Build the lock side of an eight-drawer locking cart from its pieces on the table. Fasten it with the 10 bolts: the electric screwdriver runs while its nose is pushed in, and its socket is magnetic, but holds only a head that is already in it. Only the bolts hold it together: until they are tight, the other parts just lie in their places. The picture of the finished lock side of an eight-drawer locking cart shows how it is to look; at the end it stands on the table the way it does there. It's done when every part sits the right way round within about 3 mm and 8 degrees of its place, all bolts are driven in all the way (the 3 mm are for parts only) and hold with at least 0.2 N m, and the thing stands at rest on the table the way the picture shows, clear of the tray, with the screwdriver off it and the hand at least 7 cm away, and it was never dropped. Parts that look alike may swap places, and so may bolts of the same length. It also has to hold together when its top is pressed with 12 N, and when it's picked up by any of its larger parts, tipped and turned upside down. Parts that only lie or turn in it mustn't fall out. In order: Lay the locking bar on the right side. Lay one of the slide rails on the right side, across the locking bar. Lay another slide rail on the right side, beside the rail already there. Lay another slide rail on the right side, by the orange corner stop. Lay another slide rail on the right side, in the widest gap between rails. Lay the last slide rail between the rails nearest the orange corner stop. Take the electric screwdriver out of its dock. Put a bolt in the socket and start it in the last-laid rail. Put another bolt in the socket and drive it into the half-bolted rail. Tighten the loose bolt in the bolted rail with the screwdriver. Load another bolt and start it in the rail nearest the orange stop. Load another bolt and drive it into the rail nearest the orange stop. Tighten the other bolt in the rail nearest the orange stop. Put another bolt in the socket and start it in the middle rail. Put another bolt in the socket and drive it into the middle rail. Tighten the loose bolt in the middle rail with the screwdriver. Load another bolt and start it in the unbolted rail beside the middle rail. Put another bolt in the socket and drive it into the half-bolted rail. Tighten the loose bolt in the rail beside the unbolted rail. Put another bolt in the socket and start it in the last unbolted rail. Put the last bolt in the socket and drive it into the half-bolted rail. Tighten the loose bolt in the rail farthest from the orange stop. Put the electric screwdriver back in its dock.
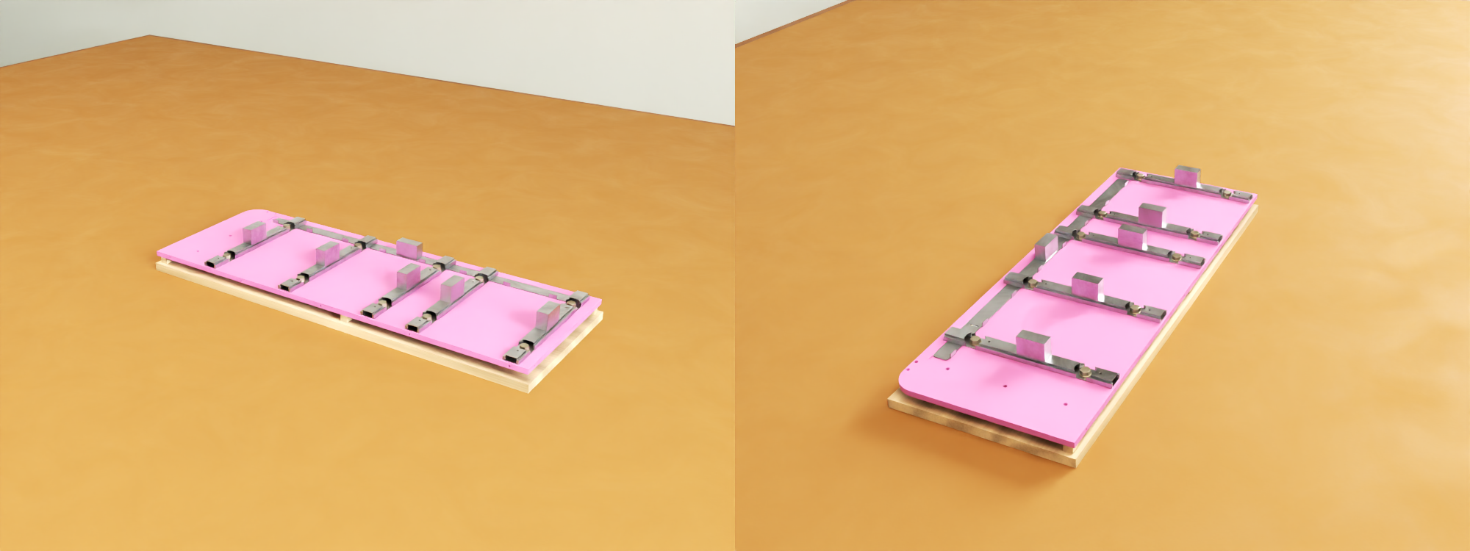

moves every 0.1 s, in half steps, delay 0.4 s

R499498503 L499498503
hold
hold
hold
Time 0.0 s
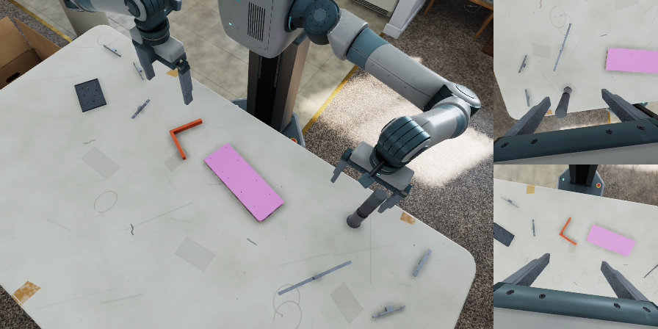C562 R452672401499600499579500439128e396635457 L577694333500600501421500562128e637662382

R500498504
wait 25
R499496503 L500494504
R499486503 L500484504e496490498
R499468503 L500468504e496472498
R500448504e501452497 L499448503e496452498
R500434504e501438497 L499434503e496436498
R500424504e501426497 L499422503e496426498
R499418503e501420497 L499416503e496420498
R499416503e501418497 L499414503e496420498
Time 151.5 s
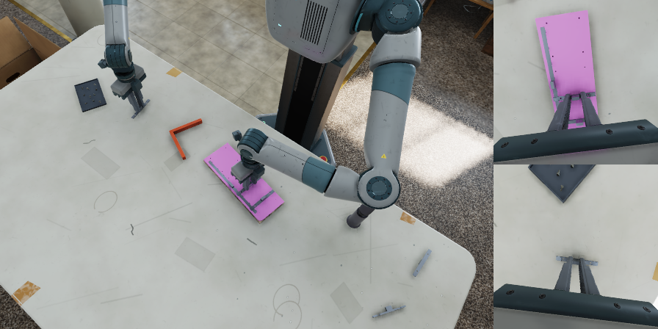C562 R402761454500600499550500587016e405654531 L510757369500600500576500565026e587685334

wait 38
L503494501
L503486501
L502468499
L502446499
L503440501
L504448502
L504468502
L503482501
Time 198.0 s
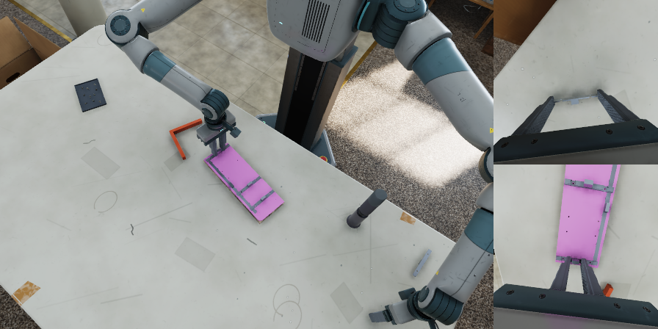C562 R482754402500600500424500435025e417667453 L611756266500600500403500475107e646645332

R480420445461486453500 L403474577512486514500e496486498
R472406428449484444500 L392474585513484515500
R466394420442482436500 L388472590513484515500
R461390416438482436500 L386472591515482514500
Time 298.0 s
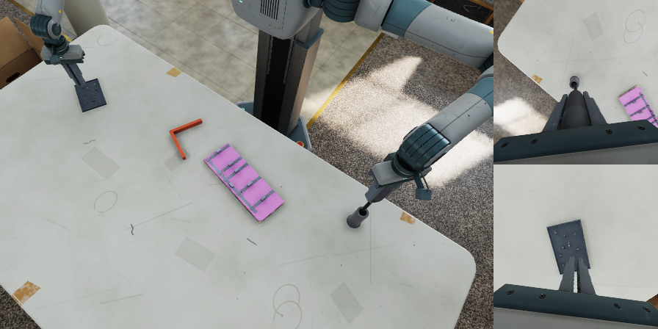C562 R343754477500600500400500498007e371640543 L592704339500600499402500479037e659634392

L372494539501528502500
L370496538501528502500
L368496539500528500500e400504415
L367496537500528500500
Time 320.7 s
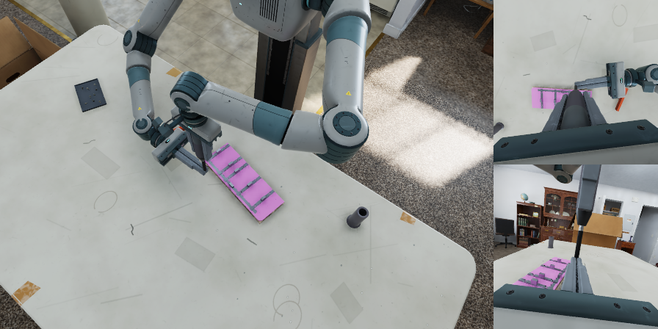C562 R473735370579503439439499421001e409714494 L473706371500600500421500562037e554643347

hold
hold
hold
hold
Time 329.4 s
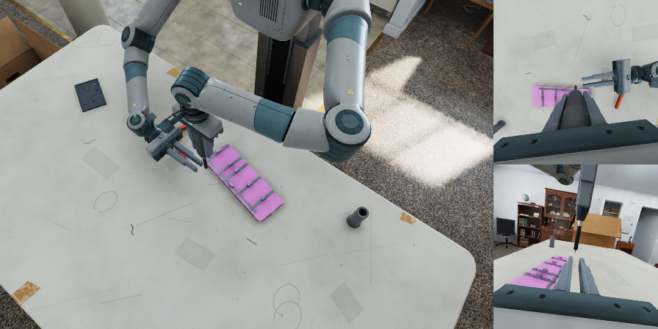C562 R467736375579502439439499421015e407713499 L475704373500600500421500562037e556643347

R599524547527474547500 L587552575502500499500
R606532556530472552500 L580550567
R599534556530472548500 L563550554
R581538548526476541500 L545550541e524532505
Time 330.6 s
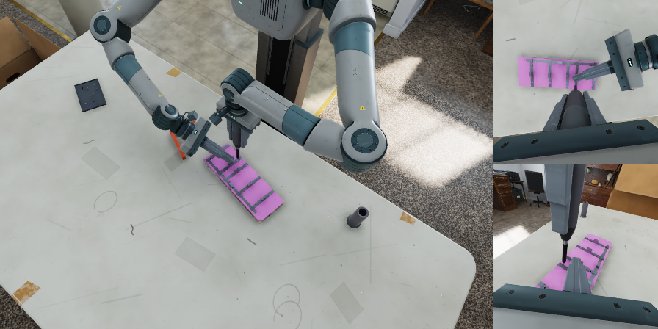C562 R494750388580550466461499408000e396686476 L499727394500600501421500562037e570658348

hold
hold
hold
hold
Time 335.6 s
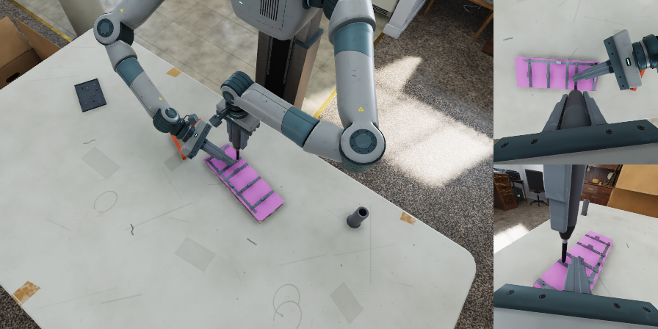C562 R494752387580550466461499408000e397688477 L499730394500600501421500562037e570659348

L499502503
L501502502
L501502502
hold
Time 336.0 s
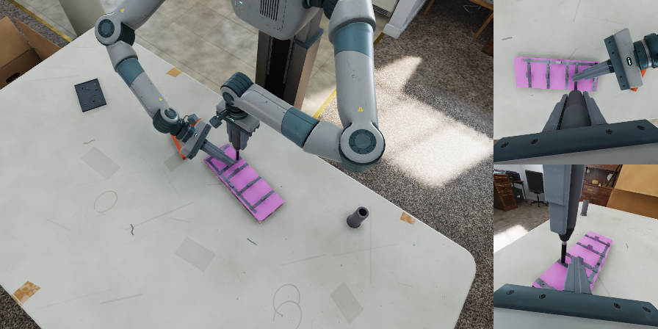C562 R494752387580549466461499408000e397689477 L499731394501600501421500562037e570660349

hold
hold
hold
hold
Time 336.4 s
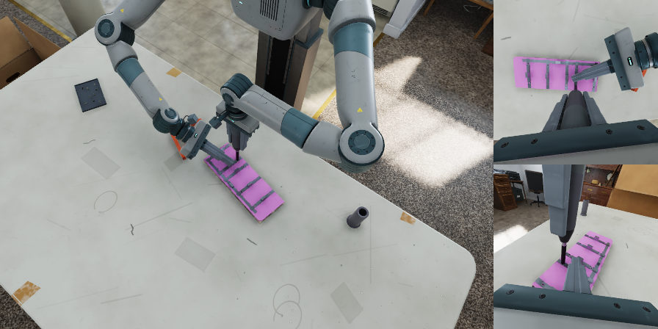C562 R494752387580549466461499408000e397688477 L499731394500600501421500562037e570660349

hold
Re512542521 Le505538509
hold
hold
R499506505
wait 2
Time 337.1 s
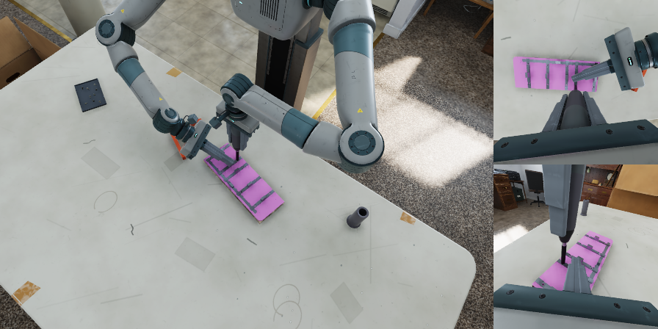C562 R494752387580549466462499408000e398692479 L499732394500600501421500562037e571664349

hold
hold
hold
hold
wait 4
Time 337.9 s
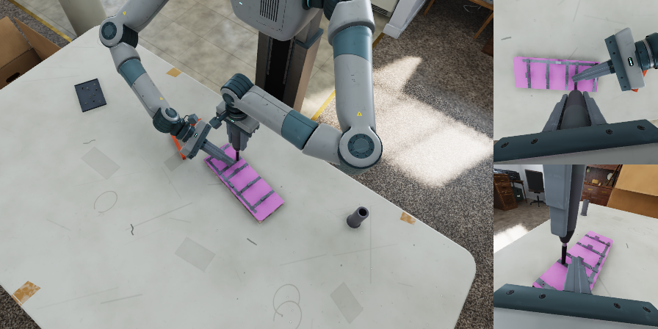C562 R494752387580550466461499408000e399693480 L499732394501600500421500562037e571665350

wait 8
L499500503
L499502503
hold
L501504502
hold
hold
hold
hold
hold
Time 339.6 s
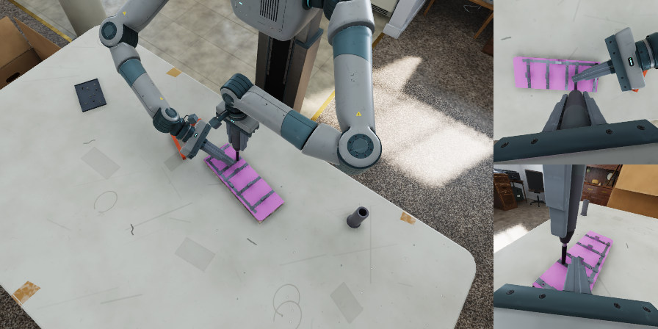C562 R494752387580550466461499408000e399693480 L499732394501600500421500562037e571665350

hold
hold
hold
Le502514503
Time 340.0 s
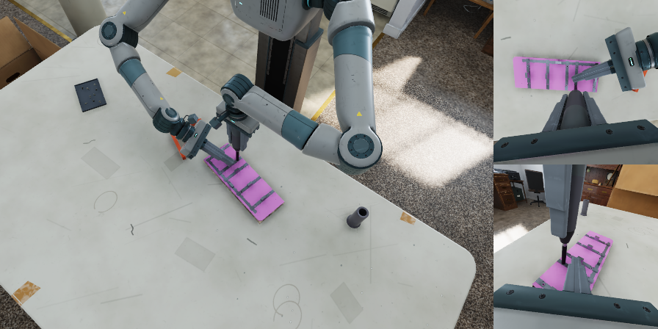C562 R494752387580550466461499408000e399693480 L499732394500600501421500562037e571665350

hold
hold
hold
hold
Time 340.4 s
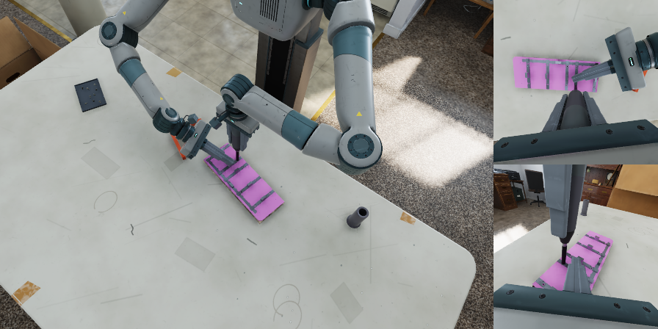C562 R494752387580550466461499408000e399693480 L499732394500600501421500562037e571666350

hold
hold
hold
hold
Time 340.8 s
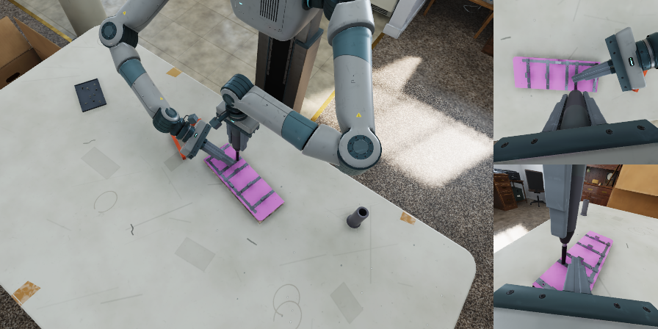C562 R494752387580550466461499408000e398693480 L499732394500600501421500562037e571667350

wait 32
R500510504
L498496501
R499512505 L498492501
L501488502
L501488502
L501486502
hold
hold
hold
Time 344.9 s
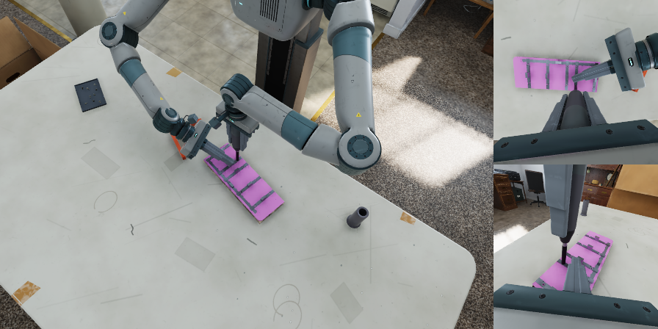C562 R494752387580549466461499408000e399694480 L499732394501600501421500562037e571667350

hold
hold
hold
hold
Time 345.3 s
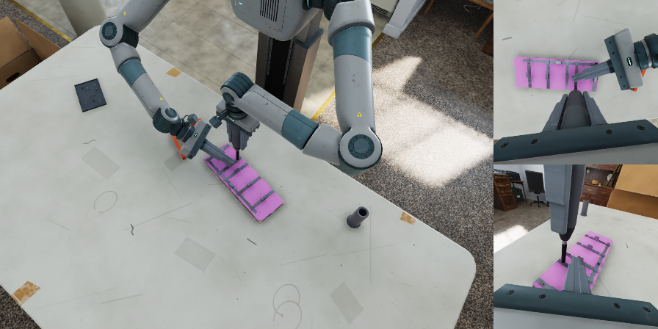C562 R494752387580549466461499408000e399694480 L499730394500600501421500562037e571666350

hold
hold
hold
hold
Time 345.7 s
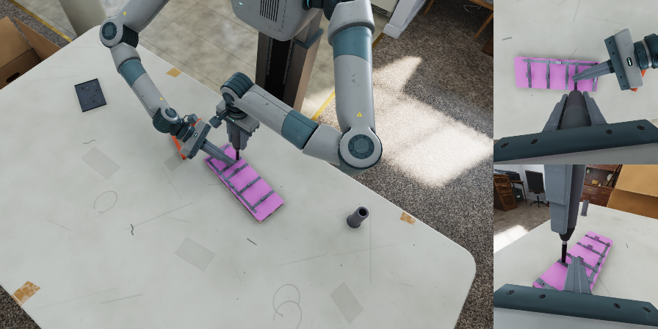C562 R494752387580549466461499408000e399694480 L499730394500600501421500562037e571666350

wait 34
R500510504 L501490502
R500508504 L500480500
R500500504 L500464500
R499484505 L500446500
R492470507505502501500 L501440502
R480460514512506500500 L502450503
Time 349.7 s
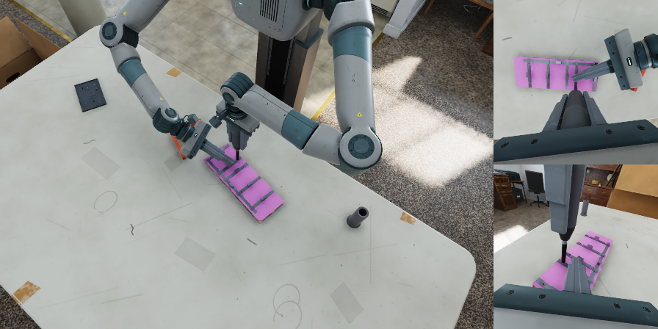C562 R494752387580549466461499408000e399694480 L499730394500600501421500562037e571666350

R463466528523512500500 L502468503
R438482545537522500500
R416494558550532499514
R399502570559540498509e440414539 L499494503
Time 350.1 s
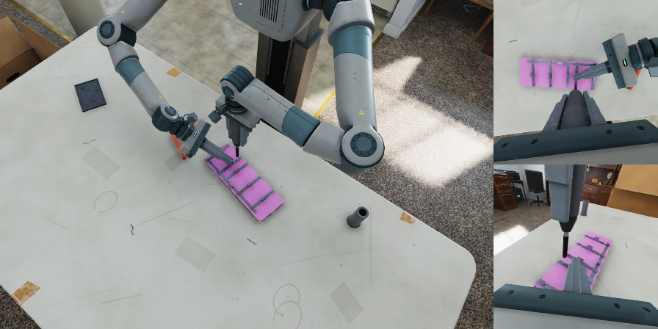C562 R493749388579551466460501408000e396690480 L499722394500600501421500562037e570661349

R389504576563544498500
R381504578566548499500
R376504578566550499500
R376502578564552500500
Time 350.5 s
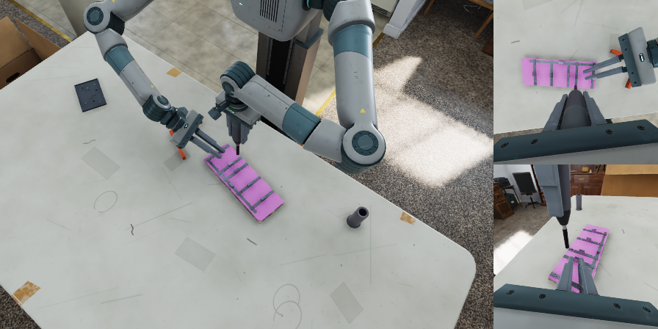C562 R479748397574559468445526421008e387679485 L499720394500600501421500562037e570660348

R376502578563554501500e462414550
R378502577561556502500
R377502575559558503500
R378502577558560504500
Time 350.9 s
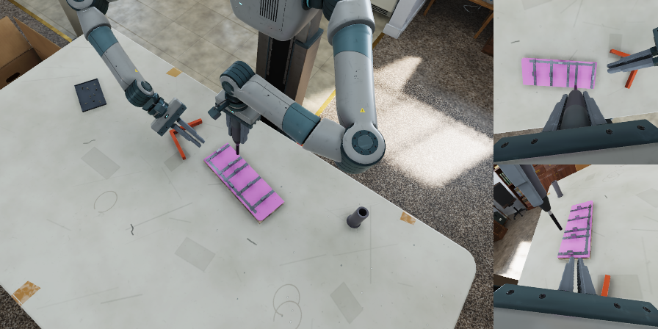C562 R462748408567569471429548448008e378664493 L499720394500600501421500562037e570660348

R378502577554562506500
R383504577552564507500
R383504577551564508500e485454555
R384504576549566509500e489474564 Le502498499
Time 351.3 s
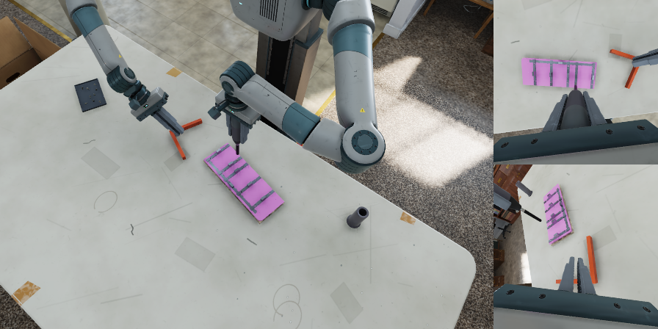C562 R442749420558578476419557491008e373651502 L499720394500600501421500562037e570660348

R383504577546568508500e490490575
R380502576543570510500e493494576
R380506576541572511500
R381504573539572512500e498496564
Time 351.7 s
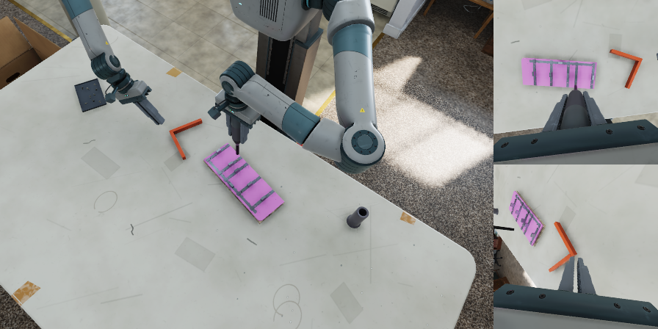C562 R421750433545587481423549541008e371642512 L499720394500600501421500562037e570661348

R382502572538574513500
R383500574536574514500
R383500577532574516500e502500556
R379500579530576515500 Le503496501
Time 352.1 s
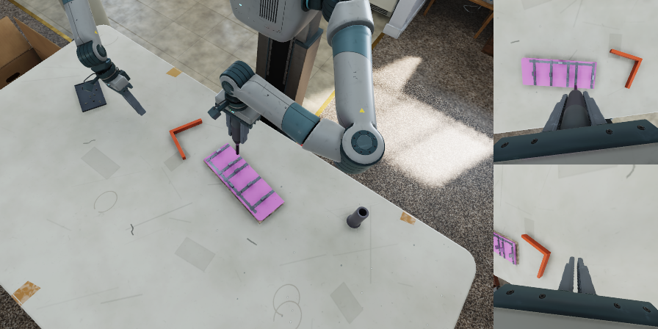C562 R404751444535592485442535573008e369641524 L499720394501600501421500562037e570660348

R377500580526576517500e504502555
R377498580524578518500 Le504492502
R379500579523576519500e505498541
R382496575519576521500
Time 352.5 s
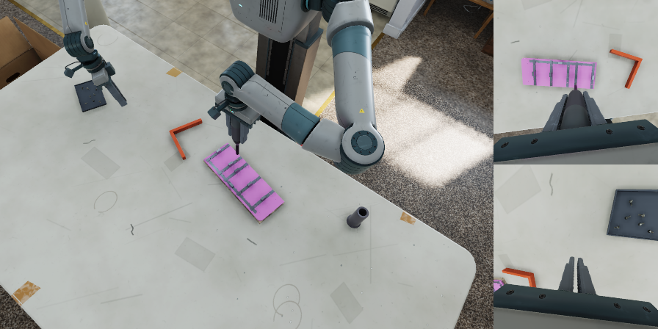C562 R385751456523597490475515596008e370640534 L499720394500600501421500562037e570661348

R389500568516570521500e507516535
R405500559513560518500
R431506544508544514500
R456520528505528509500
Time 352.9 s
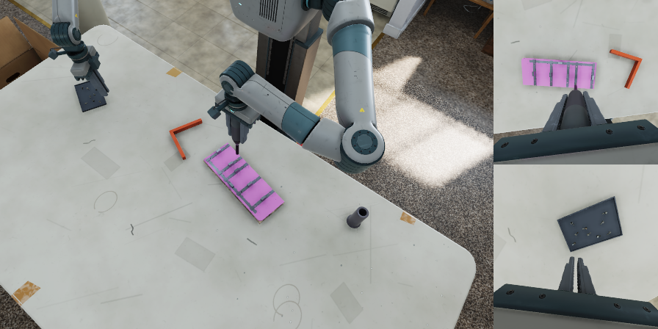C562 R365751468510599495517503599008e371639542 L499720394501600501421500562037e570660348

R480530514503514505500
R493526504502506503500
hold
hold
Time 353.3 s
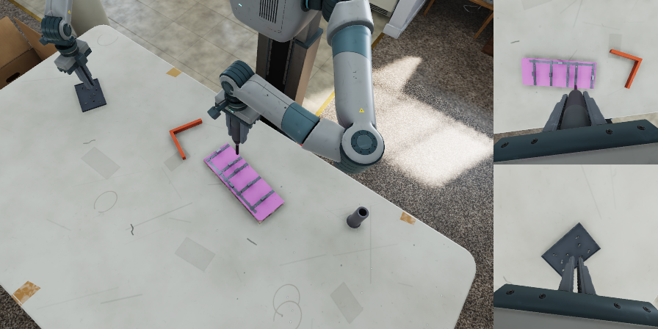C562 R351753476501600499545500589008e371641546 L499720394501600501421500562037e570661348

hold
hold
hold
hold
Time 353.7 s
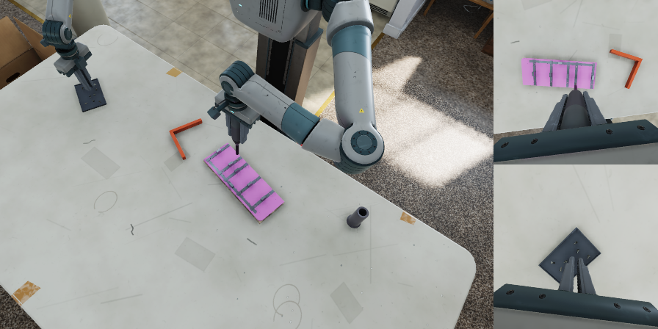C562 R350756476500600500547500589008e371642545 L499720394501600501421500562037e570661348

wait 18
R501500502500502500500 L498492497
R498504504498506501500 L492486491
R494510506498512501500 L475476477
R490516506498518501500 L457464462
R490520506500518500500 L440450444
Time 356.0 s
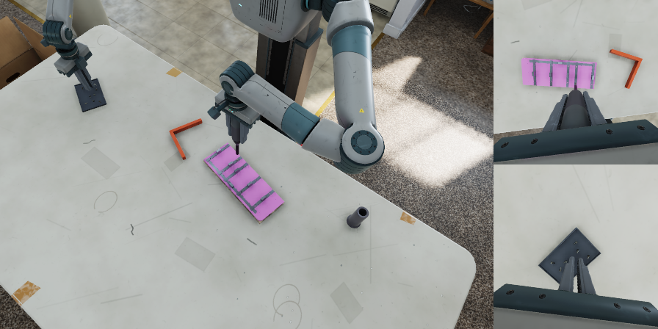C562 R350756476500600500547500588008e371642545 L499720394501600501421500562037e570661348

R493522504500514500500 L426438432
R498518504 L420434426
R501510502 L417432423499500503500
R501504502 L426438432
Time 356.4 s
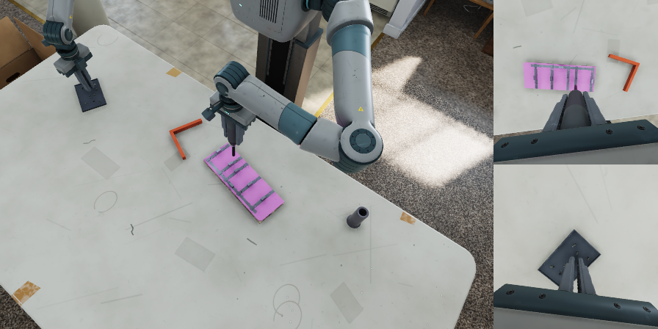C562 R348759477500600499554500584008e371643545 L492715387501600501421500562037e566658348

R501502502 L437446442
L455460459
R503500501 L472472475
L485484486
